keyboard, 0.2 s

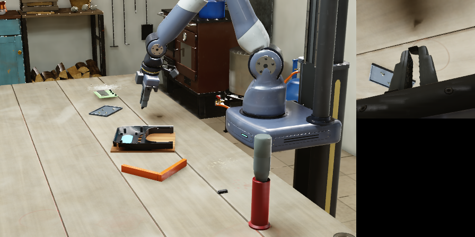R -125 542 1907, -22 95 21, 24 26 -93, 12. Base. Camera 604, 0 30 95, 100 1 0

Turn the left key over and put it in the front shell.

> d13 f8 s18 i4 q6 l12 x2
